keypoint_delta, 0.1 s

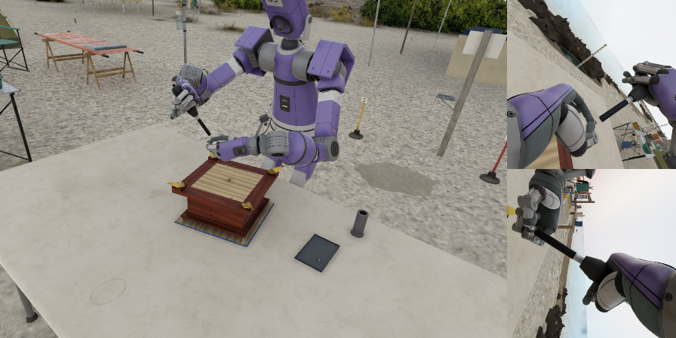R -213 366 943, -49 49 -72, 64 -35 -68, 0, tips 12 51 117, 20 32 117, 7 41 72, -10 39 69. L -103 459 995, -68 11 72, 68 -25 69, 0, tips 17 -39 106, 19 -52 108, 7 -43 68, -10 -41 61. Base. Camera 763, 4 49 87, 100 -7 0

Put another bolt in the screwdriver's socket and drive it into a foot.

R500499500501501501500501501t517519489i502492495m500500497r500501496 L499498501501499501500499501t500498499i501502498m500500500r500500501 B500500500
